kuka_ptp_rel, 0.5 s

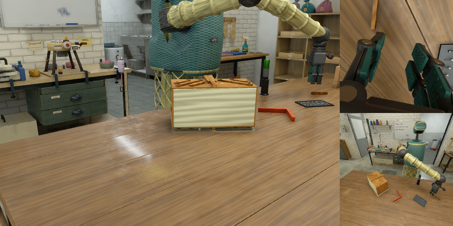R joints 104 -6 63 82 -70 -66 -147, 679 295 92, -1 -1 -100, 73 -69 0, 44. Torso joints 621. Base. Camera 1552 -1230 387, -79 54 -29, 56 83 -1

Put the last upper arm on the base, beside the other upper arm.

PTP_REL {A1 -3.65, A2 -7.53, A3 -0.05, A4 -8.88, A5 0.32, A6 -0.72, A7 -4.36}
SET_torso({t1 -1.5})
